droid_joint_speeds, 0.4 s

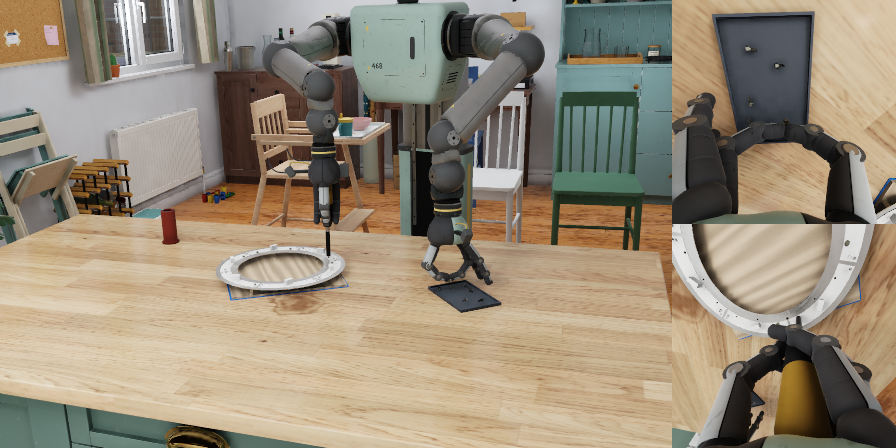R joints 84 -4 -98 58 -75 -4 -58, 593 77 125, 8 6 -99, -86 -50 -10, 21, tips 0 -3 143, 23 -8 140, 0 36 147, -23 -8 141. L joints 88 43 -125 73 -53 3 -98, 596 405 28, 8 7 -99, 76 -65 2, 0, tips 0 9 128, 23 -82 144, 0 -5 130, -23 -85 142. Torso joints 766. Base. Camera 1987 1095 622, -78 -56 -28, -57 82 -4

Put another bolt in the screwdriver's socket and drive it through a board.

[-0.03, -0.01, -0.02, -0.04, 0.03, 0.00, -0.02, 0.95, 0.000, 0.000, 0.000, 0.000, 0.000, 0.000, 0.000, 0.000, 0.000, 0.000, -0.002, 0.001, 0.00, 0.00, 0.00, -0.01, 0.00, 0.01, 0.00, 1.00, 0.000, 0.000, 0.000, 0.000, 0.003, 0.001, 0.000, 0.000, 0.000, 0.000, 0.010, 0.003, 0.000, 0.000, 0.000, 0.000]
